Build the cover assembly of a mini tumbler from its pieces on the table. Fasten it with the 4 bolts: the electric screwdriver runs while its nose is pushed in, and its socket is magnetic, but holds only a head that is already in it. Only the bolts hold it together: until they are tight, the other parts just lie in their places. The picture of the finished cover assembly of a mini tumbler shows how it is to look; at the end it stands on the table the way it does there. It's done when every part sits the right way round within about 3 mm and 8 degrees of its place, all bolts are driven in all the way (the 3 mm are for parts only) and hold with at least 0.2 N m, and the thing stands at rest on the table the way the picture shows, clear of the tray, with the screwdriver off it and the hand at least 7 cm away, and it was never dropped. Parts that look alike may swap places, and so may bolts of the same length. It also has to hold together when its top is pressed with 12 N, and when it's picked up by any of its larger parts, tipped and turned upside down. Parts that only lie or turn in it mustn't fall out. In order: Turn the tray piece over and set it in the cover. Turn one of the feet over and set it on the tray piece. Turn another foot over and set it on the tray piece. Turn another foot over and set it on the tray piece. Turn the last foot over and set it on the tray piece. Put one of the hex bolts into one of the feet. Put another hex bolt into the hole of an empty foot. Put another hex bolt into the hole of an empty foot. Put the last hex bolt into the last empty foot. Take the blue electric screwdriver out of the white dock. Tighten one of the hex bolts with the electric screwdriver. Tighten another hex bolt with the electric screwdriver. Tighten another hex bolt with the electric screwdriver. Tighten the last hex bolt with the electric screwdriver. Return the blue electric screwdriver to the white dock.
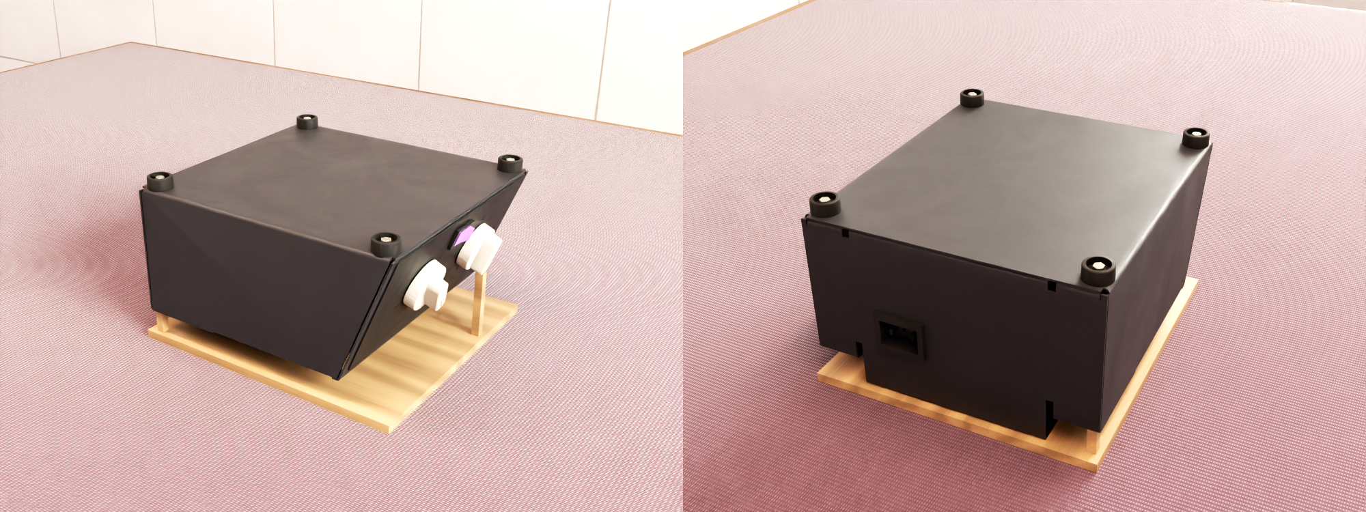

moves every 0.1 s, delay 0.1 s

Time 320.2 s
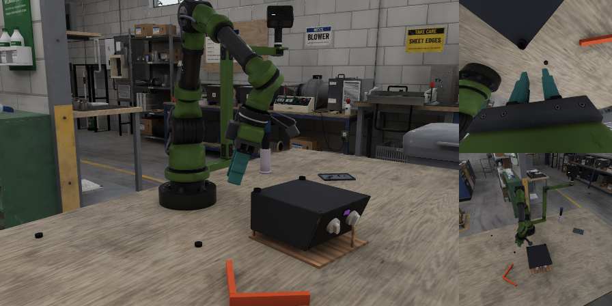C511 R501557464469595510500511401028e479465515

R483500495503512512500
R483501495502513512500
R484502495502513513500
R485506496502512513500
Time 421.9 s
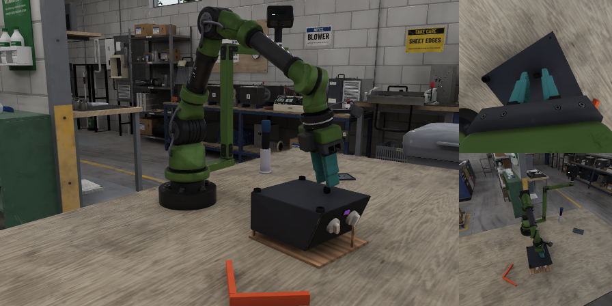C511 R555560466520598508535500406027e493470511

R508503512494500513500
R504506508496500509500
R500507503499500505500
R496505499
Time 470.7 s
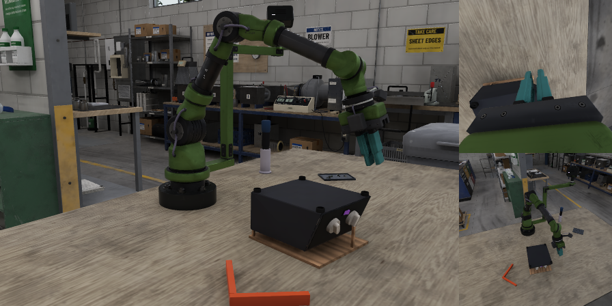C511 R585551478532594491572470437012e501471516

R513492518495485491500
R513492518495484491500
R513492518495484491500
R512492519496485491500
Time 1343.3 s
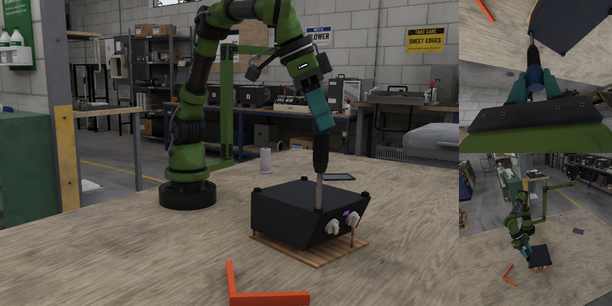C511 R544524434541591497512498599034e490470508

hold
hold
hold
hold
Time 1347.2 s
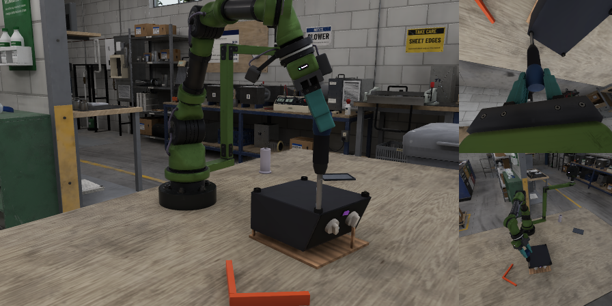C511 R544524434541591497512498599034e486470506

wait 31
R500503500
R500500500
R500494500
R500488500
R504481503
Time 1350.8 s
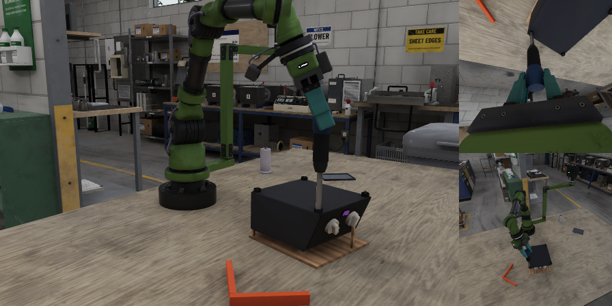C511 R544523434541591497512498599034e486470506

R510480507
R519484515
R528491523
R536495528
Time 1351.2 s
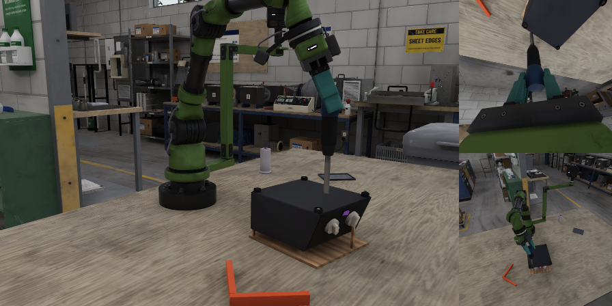C511 R550516439541591497512498599034e487470507

R540497531499500500500
R541498532
R541498534
R535499529500500500500
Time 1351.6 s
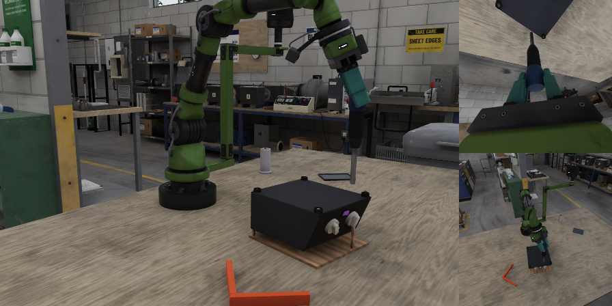C511 R567515452541591496512499599034e491469512

R525502520
R514503511
R506501504
hold
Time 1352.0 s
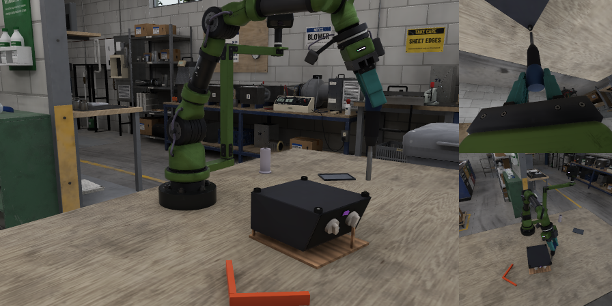C511 R577516460541591495512500599034e495470514

hold
hold
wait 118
R499502500
R498507499
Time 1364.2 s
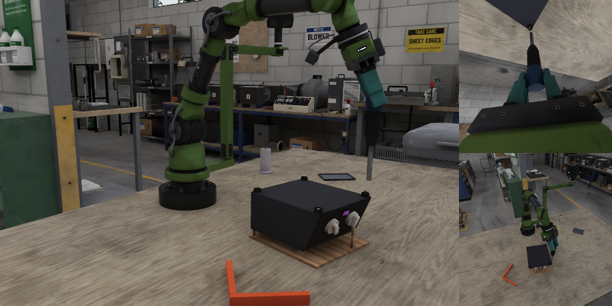C511 R577516460541591495512500599034e495470514

R497512499499500501500
R497512499
R498506500
hold
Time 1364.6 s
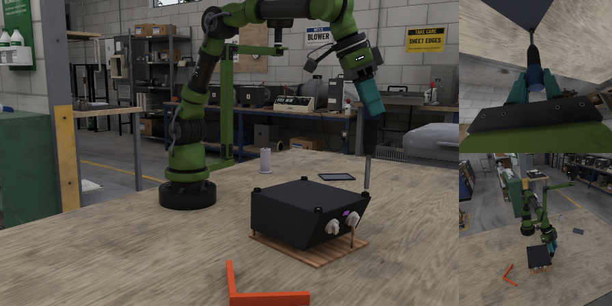C511 R576521459540592495512501599034e495469514

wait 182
R500499501
R501499501499500501500
R501499501
R500499501
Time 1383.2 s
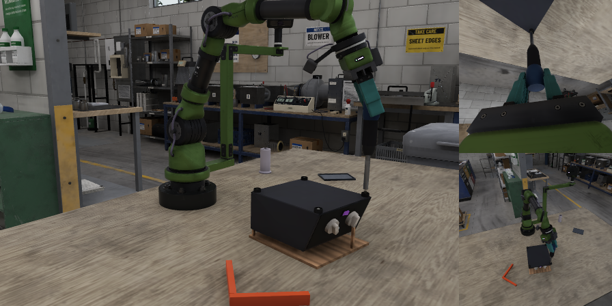C511 R576521460539592494512501599034e495469514

hold
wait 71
R500500500
R500502500
R500504500
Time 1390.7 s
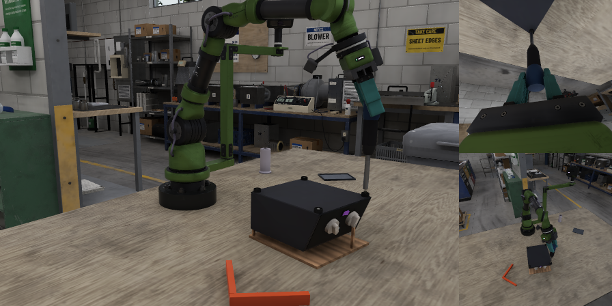C511 R576521460539592494512501599034e495469514

hold
hold
hold
hold
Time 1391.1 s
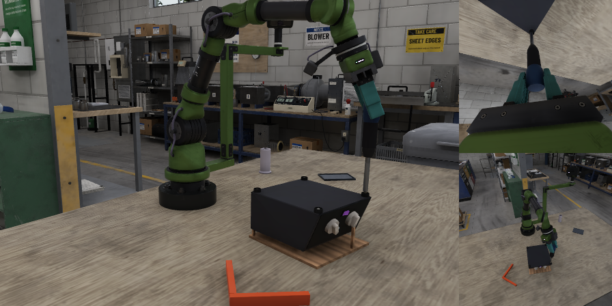C511 R576522460539592494512501599034e495469514

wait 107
R500500500
hold
hold
hold
hold
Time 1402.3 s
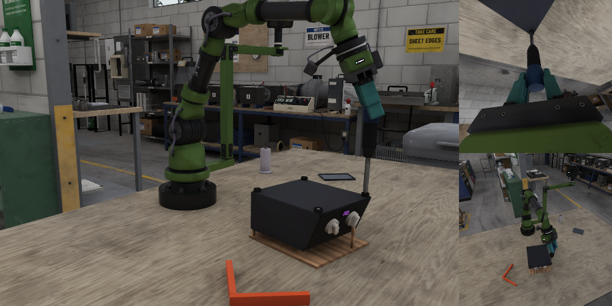C511 R576522460539592494512501599034e495469514

hold
hold
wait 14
R500500500
hold
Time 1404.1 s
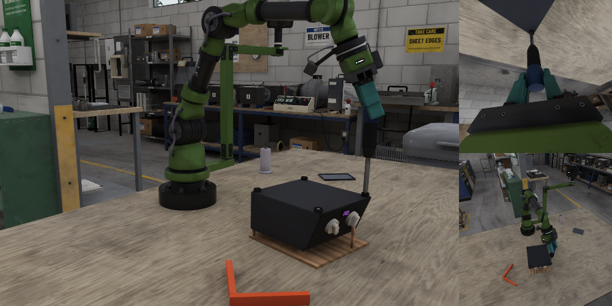C511 R576522460539592494512501599034e495469514

hold
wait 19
R501501501
R501501502
hold
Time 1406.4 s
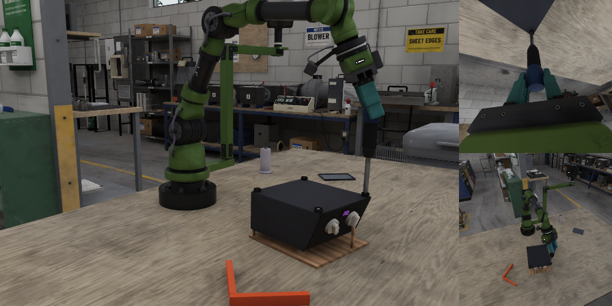C511 R576522460539592494512502599034e495469514

R501500501
hold
hold
hold
hold
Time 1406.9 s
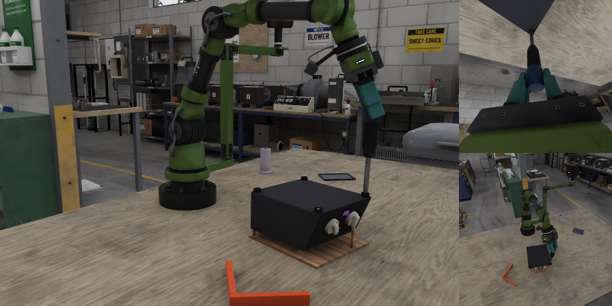C511 R576522460538592493512502599034e495469515

hold
hold
hold
hold
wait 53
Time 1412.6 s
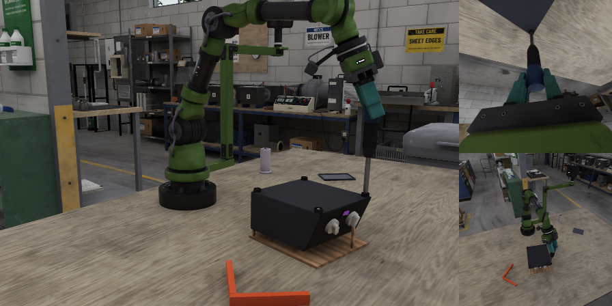C511 R576522460539592493512502599034e495469515

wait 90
R500498500
R500495500
R498493496
R495494493
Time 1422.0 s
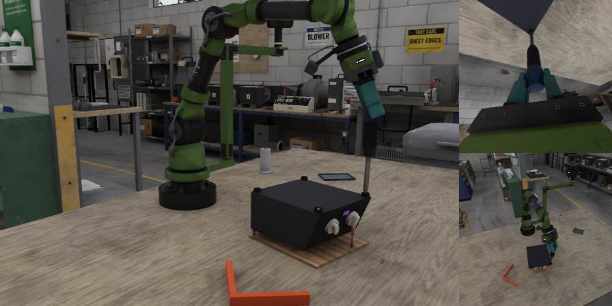C511 R576521461539592494512501599034e495469515

R493498491
R494501492
R496505495
R499507498
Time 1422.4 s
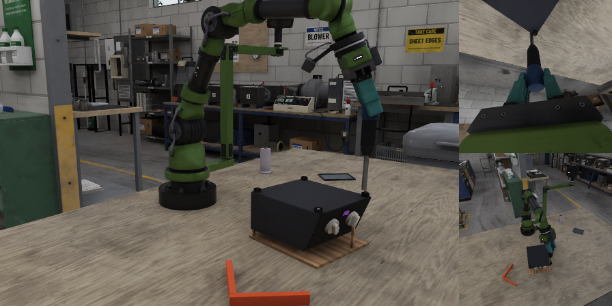C511 R574521457539592494512501599034e494469513

R500506500
R500504500
hold
hold
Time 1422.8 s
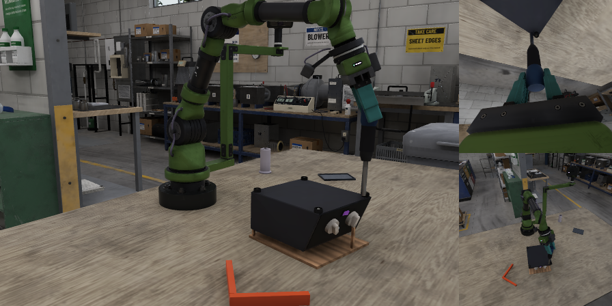C511 R574523457539592494512501599034e494470513

hold
hold
hold
hold
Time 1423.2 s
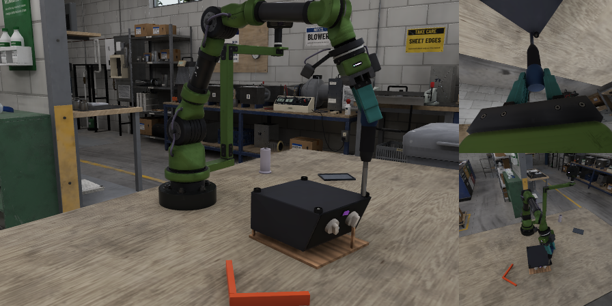C511 R574523457539592494512501599034e494470513

hold
hold
hold
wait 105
R501500502
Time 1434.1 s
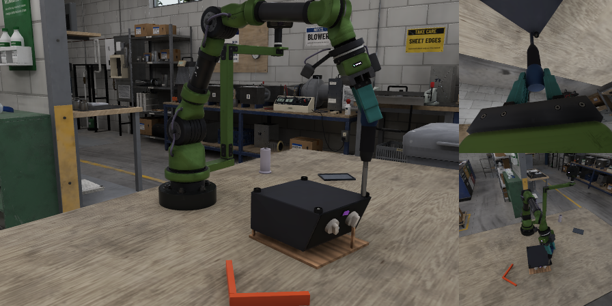C511 R574523457539592494512501599034e494470513

R502500504
R502499503
R501499501
hold
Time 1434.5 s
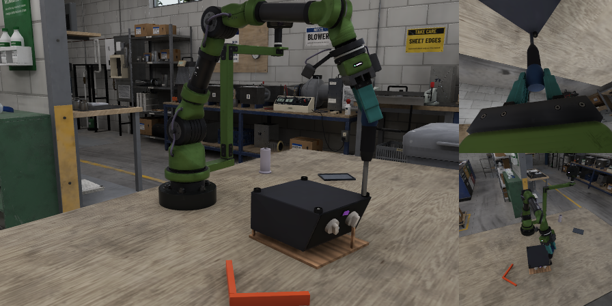C511 R574523458539592494512502599034e494469514

hold
hold
hold
hold
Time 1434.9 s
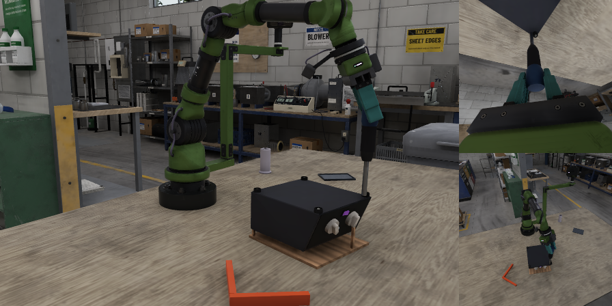C511 R574524458539592494512501599034e494469514

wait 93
R500498500
R499497499
R499494499
R499491499
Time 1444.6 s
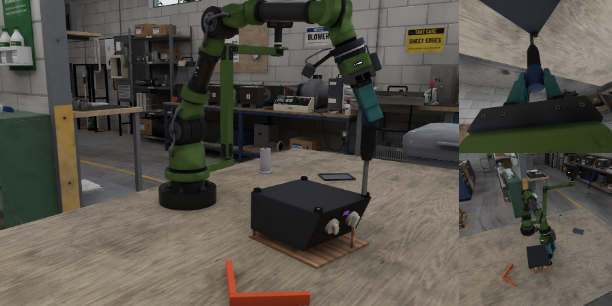C511 R574523458539592494512501599034e494469514

R501492501
R503495504
R505498507
R505499507
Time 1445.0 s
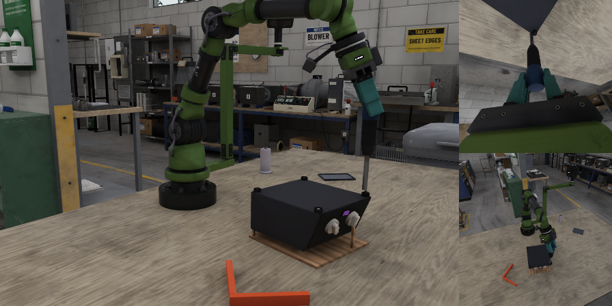C511 R575520459539592494512501599034e495469514

R504500506
R502500504
R501500503
hold
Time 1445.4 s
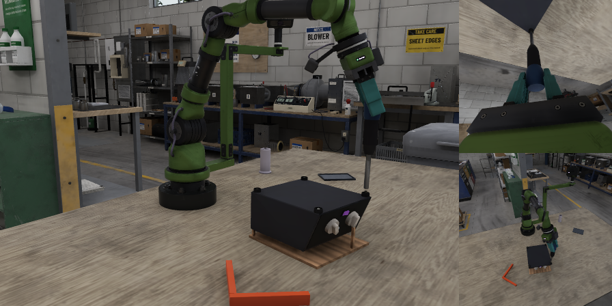C511 R576521461539592494512501599034e495469515

R500499500
hold
hold
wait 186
R500501500
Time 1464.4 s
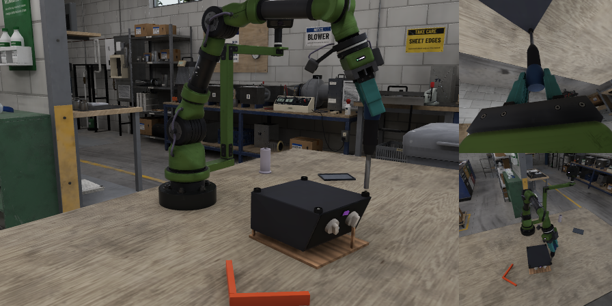C511 R576521461539592494512501599034e495469515

R500504500
R500504500
hold
hold
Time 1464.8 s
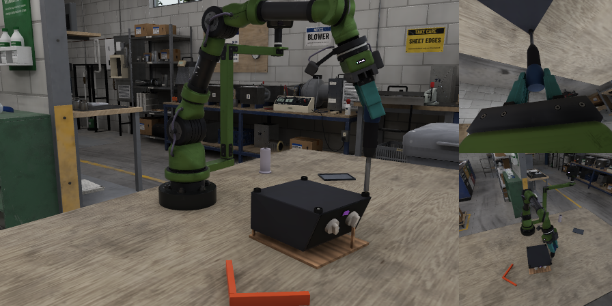C511 R577522461539592494512502599034e495469515

hold
hold
hold
hold
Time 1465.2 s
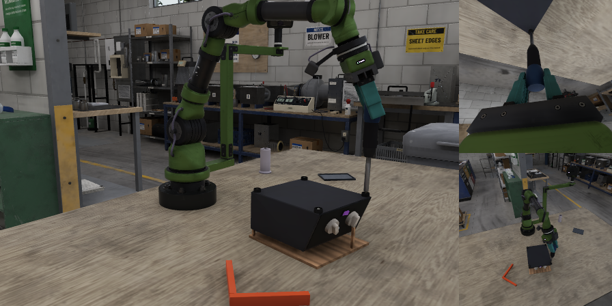C511 R576522461539592494512501599034e495469515

hold
hold
hold
hold
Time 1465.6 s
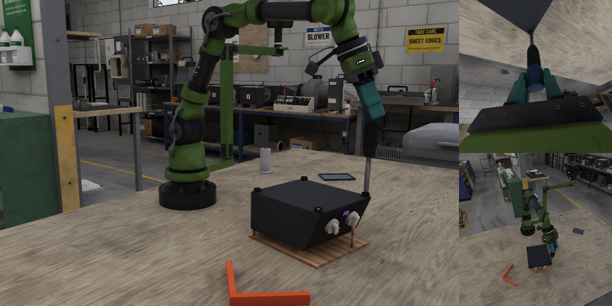C511 R576522461539592494512501599034e495469515

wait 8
R500500500
hold
hold
R500500500
hold
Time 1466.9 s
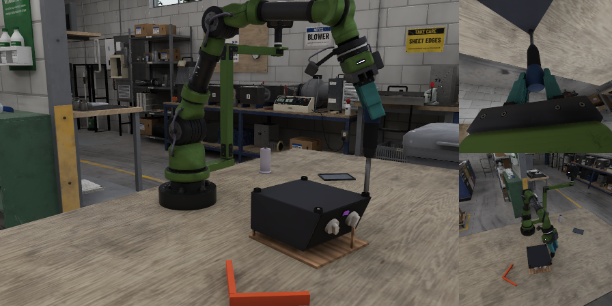C511 R577522461539592494512501599034e495469515

hold
hold
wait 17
R499499500
hold
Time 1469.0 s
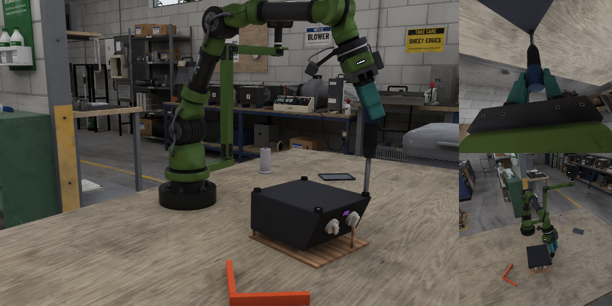C511 R576522461539592494512502599034e495469515

R499499499
hold
hold
hold
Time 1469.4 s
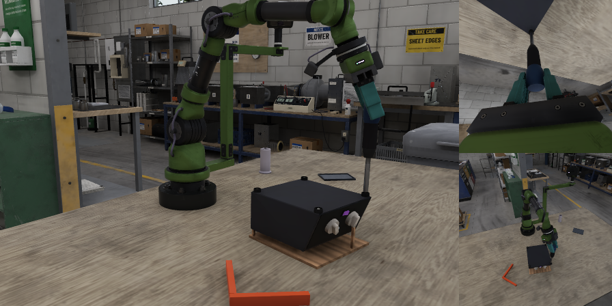C511 R576522461539592494512501599034e495469515

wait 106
R500500500
R500502500
R500504500
R500505500
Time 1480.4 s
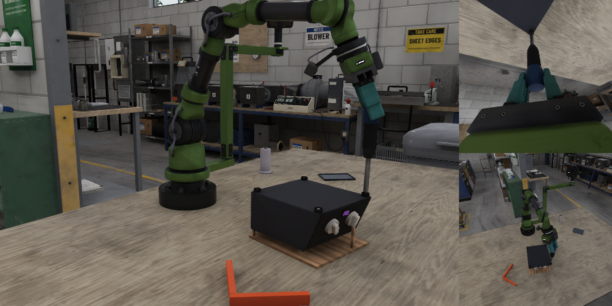C511 R576522461539592494512501599034e495469515

R500505500
hold
hold
R500505500
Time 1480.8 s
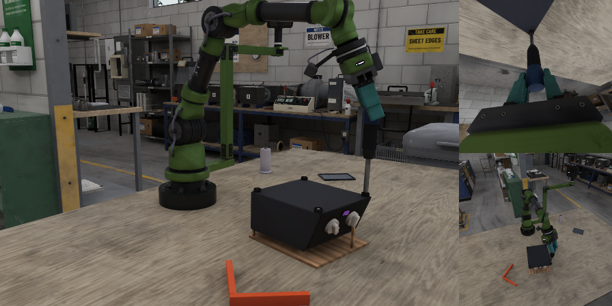C511 R576523461539592494512502599034e495469515

hold
hold
hold
hold
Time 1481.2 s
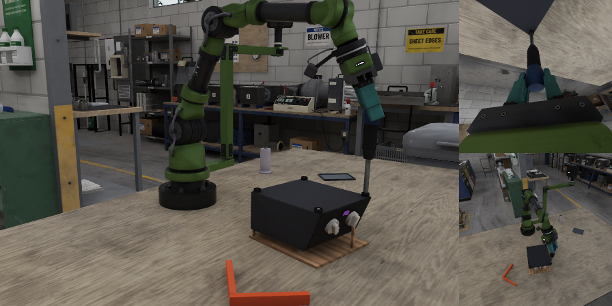C511 R576523461539592494512502599034e494469515

R500505500
hold
hold
hold
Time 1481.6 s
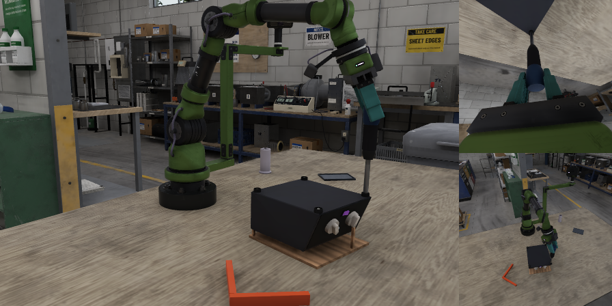C511 R576523461539592494512502599034e494469515

R500505500
hold
hold
hold
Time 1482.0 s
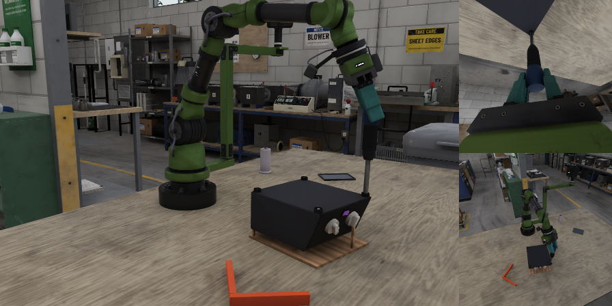C511 R576523461539592494512502599034e494469515

hold
R500505500
hold
hold
